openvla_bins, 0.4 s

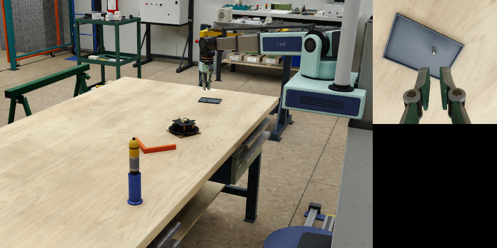R 105 -194 2485, -2 94 34, -98 6 -21, 12. Base. Camera 1488, 2 -94 -34

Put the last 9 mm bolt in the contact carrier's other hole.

128 139 133 128 125 128 32 128 128 128
